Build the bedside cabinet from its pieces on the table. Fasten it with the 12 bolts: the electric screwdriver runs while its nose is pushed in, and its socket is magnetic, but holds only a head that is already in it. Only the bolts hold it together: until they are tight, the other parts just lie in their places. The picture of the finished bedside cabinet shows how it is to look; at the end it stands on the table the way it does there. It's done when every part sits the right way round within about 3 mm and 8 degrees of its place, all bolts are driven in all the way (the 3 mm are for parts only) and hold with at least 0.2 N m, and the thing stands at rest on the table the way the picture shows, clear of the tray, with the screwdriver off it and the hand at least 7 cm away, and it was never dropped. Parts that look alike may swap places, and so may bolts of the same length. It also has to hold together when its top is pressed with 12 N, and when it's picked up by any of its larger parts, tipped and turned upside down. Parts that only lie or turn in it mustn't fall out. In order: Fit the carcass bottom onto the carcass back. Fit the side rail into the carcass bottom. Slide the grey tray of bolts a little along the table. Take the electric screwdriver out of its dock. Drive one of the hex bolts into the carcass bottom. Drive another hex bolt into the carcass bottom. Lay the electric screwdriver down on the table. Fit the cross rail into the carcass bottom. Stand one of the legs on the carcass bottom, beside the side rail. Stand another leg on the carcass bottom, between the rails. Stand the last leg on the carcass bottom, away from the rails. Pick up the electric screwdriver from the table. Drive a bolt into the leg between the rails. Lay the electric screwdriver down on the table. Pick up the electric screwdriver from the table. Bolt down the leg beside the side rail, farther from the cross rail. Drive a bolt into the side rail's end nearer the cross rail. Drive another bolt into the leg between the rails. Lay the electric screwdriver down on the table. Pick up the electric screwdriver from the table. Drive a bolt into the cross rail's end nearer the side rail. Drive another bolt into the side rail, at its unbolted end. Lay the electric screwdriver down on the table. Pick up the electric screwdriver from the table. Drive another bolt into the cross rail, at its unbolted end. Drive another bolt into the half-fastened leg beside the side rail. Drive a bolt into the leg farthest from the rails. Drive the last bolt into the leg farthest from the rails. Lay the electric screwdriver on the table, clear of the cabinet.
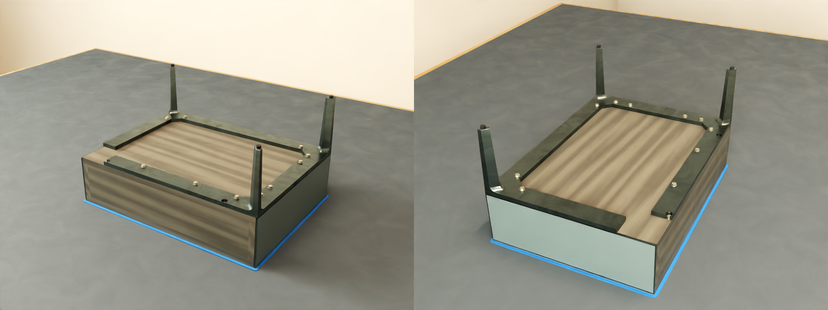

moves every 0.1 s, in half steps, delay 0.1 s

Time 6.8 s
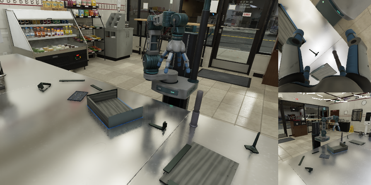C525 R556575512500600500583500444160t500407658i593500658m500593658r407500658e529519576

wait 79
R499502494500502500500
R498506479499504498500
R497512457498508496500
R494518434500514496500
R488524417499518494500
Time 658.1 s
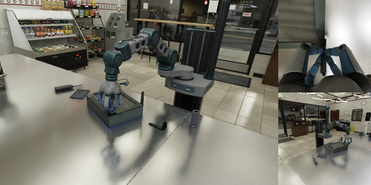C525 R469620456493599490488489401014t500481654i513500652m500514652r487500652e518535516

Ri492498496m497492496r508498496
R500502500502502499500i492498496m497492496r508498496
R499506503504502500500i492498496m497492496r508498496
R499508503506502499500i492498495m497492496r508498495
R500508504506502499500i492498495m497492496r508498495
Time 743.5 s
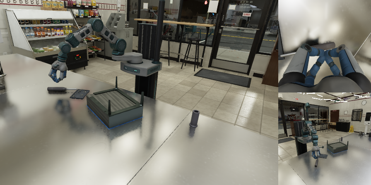C525 R352630570470595488430486570004t500488650i508500648m500511649r493500648e419530617

Rt500511495i482500489m500479487r518500489
Ri482500488m500479486r518500488
Rt500512493i481500487m500478485r519500487
Rt500513493i480500486m500477485r520500487
hold
Rm500477484r520500486
Rt500514492i479500485m500476483r521500485
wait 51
R500500500501500497500
R497500499503500496500
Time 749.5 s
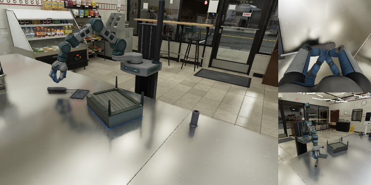C525 R352630570470595488430486570003t500488652i508500650m500511651r493500650e419531617

R497500499503498492500t500511493i482500487m500479485r518500487
R495498498506496486500t500493501i503500499m500500498r497500500
R494498496511494481500t500471506i534500507m500532506r466500508
R494498492513492476500t500457506i543500508m500544507r450500508
R493496495512490474500i544500506m500542505r454500506
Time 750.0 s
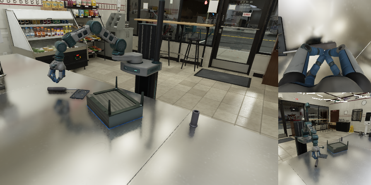C525 R351629569480598492427490567019t500479654i515500652m500517653r486500652e416535615

R493494499511492477500t500478500i527500501
R495496498509494482500r489500499
R496498497505496488500
R497498499503498492500
hold
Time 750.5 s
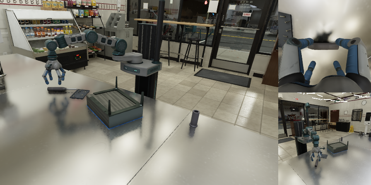C525 R351628569499600500421499562098t500441658i559500658m500558658r441500658e409552611

Rm500501500
R500500500
hold
hold
R500500500
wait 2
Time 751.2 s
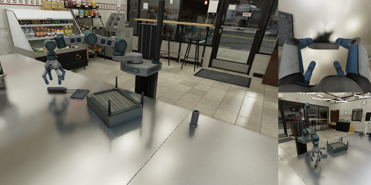C525 R350628569501600500421500561099t500441658i559500657m500559658r441500657e408554610

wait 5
R500502500t500509500i490500500m500491500r510500500
R500510500t500512500i488500500m500488500r512500500
R498522501t500507500i493500500m500493500r507500500
R498534501t500506499i490500499m500490499r510500499
R498542501t500515496i477500494m500477494r523500494
R500546500t500523493i466500488m500466488r534500488
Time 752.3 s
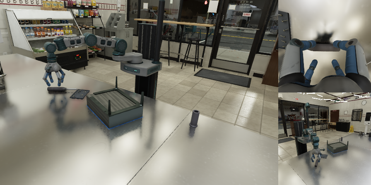C525 R350635569501600500421500561068t500455656i542500656m500543657r458500656e408558610

R500544500t500498501i504500501m500504501r496500501
R500538500
R500528500
R500518500
R500510500
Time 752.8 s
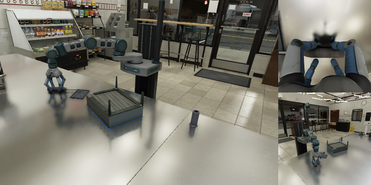C525 R350644569501600500421500561071t500454657i544500657m500545657r456500657e407562610

hold
hold
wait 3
R500502500
R500504500
R502504499
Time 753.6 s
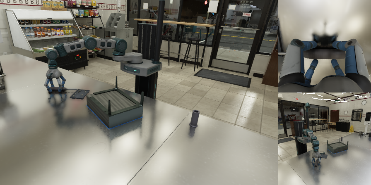C525 R350645569501600500421500561073t500454657i546500657m500546657r454500657e407563609

R502504499
R500504500
R500504500
R500506500
R500506500
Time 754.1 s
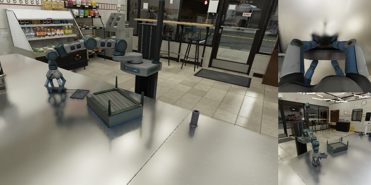C525 R350646569501600500421500561073t500454657i546500657m500546657r454500657e407563609

R500500500
hold
hold
Ri501500500
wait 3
R499500503
R499498503
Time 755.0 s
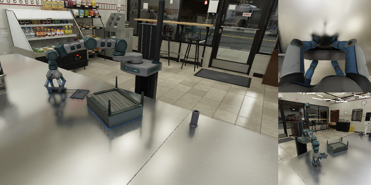C525 R350646569500600500421500561073t500454657i546500657m500546657r454500657e407563609

hold
R500498500
hold
R500498500
hold
Rt500503500i497500500m500496500r503500500
Rt500505500i495500500m500495500r505500500
Rm500495500
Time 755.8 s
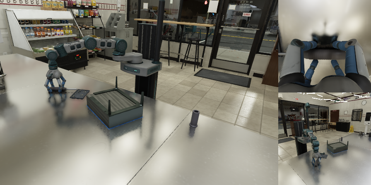C525 R350646569501600500421500561068t500456657i544500657m500544657r456500657e407563610

Rt500505500i495500500m500495500r504500500
Rt500505500i496500500m500495500r504500500
Rt500501500i499500500m500498500r501500500
Rt500507498i489500497m500489497r511500497
Rt500513496i480500494m500480493r520500494
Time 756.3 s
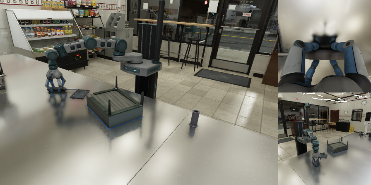C525 R350646569501600500421500561056t500462657i538500657m500537657r462500657e407563610

Rt500515495i477500492m500477491r523500492
R500498500t500518493i473500488m500472487r527500488
Rt500522490i467500483m500466482r533500483
Rr532500483
hold
hold
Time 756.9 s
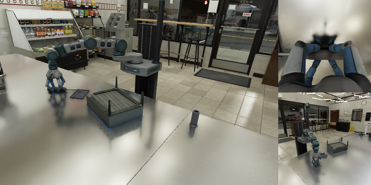C525 R350646569500600500421500561044t500468655i532500655m500531656r469500655e407563610

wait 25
Rm501467482
Rm501467482
Rm501467482
Rm501467482
Rm501467482
Ri468499482m501467482
Rm501467482
Rm501467482
Ri468499483m501467482
R501496502i468499483m501467482
R503494501i468499483m501467482
R501492502i468499483m501467482
R501490502i468499483m501467482
R501486502i468499483m501467482
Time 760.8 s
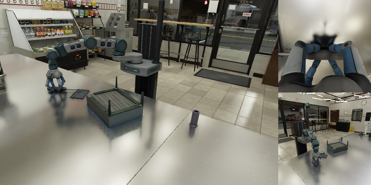C525 R350645569500600500421500561044t500468655i531500655m500531656r469500655e407562610

R502482499i468499483m501467482r531499483
R502480499i468499483m501467482r532499483
R502480499499502503500i468499483m501467482r532499483
R502478499497504508500i468499483m501467482r532499483
R502472499494508514500i468499483m501467482r531499483
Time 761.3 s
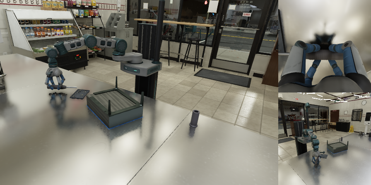C525 R350641569499600500422499562044t500468655i531500655m500531656r469500655e409555610

R504466498490512521500i468499483m501467482r531499483
R504462500487516527500i468499483m501467482r532499483
R506464499485516528500i468499483m501467482r532499483
R506468499487516527500i468499483m501467482r532499483
R506476499488512521500i468499483m501467482r531499483
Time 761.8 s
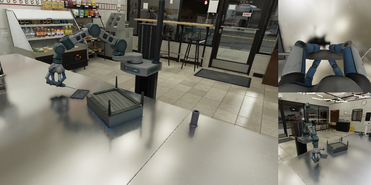C525 R350633568478597492430491571044t500468655i531500655m500531656r469500655e416537613

R507484496490508516500i468499483m501467482r531499483
R503494501496506509500i468499483m501467482r532499483
R501500502i468499483m501467482r532499483
R501500502500500500500i468499483m501467482r532499483
Ri468499483m501467482r532499483
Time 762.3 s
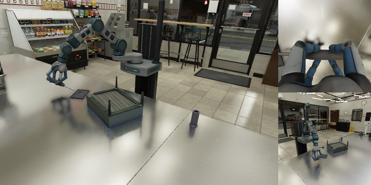C525 R351630568465593487437487577044t500468655i531500655m500531656r469500655e421530614

Ri468499483m501467482r532499483
R500498500500500500500i468499483m501467482r532499483
Ri468499483m501467482r532499483
Ri468499483m501467482r532499483
R502498499i468499483m501467482r532499483
Ri468499483m501467482r532499483
Ri468499483m501467482r532499483
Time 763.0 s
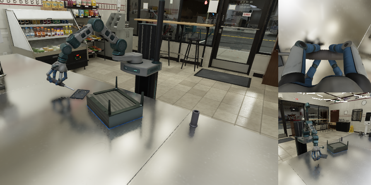C525 R351630568465593487437487577044t500468655i531500655m500531656r469500655e421530614

Ri468499483m501467482r532499483
Ri468499483m501467482r532499483
Ri468499483m501467482r532499483
Ri468499483m501467482r532499483
Ri468499483m501467482r532499483
Ri468499483m501467482r532499483
Ri468499483m501467482r532499483
Ri468499483m501467482r532499483
Rt500520491i468499483m501467482r532499483
Ri468499483m501467482r532499483
Ri468499483m501467482r532499483
Ri468499483m501467482r532499483
Ri468499483m501467482r532499483
Ri468499483m501467482r532499483
Ri468499483m501467482r532499483
Ri468499483m501467482r532499483
R512504505i468499483m501467482r532499483
R532514511i468499483m501467482r532499483
R535514512i468499483m501467482r532499483
R521506505499498498500i468499483m501467483r532499483
R504500503i468499483m501467483r532499483
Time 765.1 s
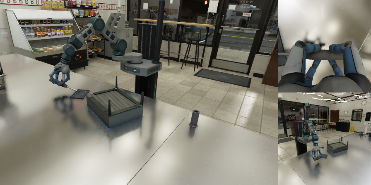C525 R356633570465593487437487577044t500468655i531500655m500531656r469500655e423528615

Ri468499483m501467482r532499483
Ri468499483m501468482r532499483
Ri468499483m501468483r532499483
Ri468499483m501468483r532499483
Ri468499483m501468483r532499483
Ri468499483m501468483r532499483
Ri468499482m501468482r532499482
R502504499i468499482m501468482r532499482
R502512499i468499483m501468483r532499483
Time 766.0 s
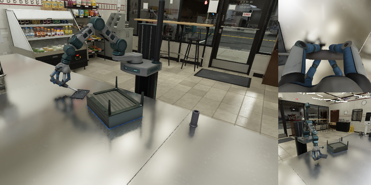C525 R356633570466593487437487576044t500468655i531500655m500531656r469500655e422528615

R502514499i468499483m502468483r532499483
Ri468499483m502468483r532499483
Ri468499482m502467482r532499482
Ri468498482m502467482r532498482
Ri468498482m502467482r532498482
Ri468498483m502468482r531498483
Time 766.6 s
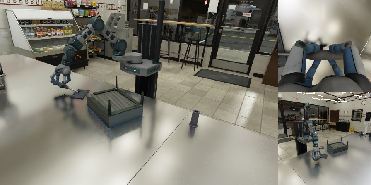C525 R357636570466593487436488576044t500468655i531500655m500531655r470500655e422529614

R500498500501500502500i468498483m502468482r531498483
Ri468498483m502467482r531498483
Ri468498483m502467483r531498483
Ri468498483m502467483r531498483
Ri468498483m502467482r531498483
Ri468498483m502467482r531498483
Ri468498483m502467482r531498483
Ri468498483m502467482r531498483
Ri468498483m502467482r531498483
R500492500i468498483m502467482r531498483
R500480500i468498483m502467482r531498483
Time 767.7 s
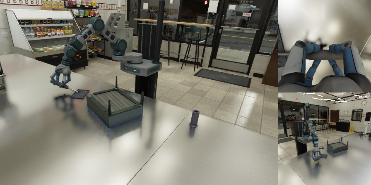C525 R356635570466593487437487576044t500468655i531500655m500531656r469500655e422529614

R498480496i468498483m502467482r532498483
R495488489i468498483m502467482r532498483
R492500488i468498482m502467482r532498482
R495506494i468498482m502467482r531498482
R498510501i468498483m502467482r531498483
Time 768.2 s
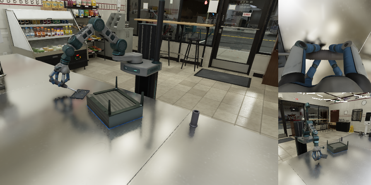C525 R355633568465593487437487576044t500468655i531500655m500531656r470500655e422529614

R502512504i468498483m502467482r531498483
R502510504i468498483m502467482r532498483
Ri468498483m502467482r531498483
Ri468498483m502467482r531498483
Ri468498483m502467482r531498483
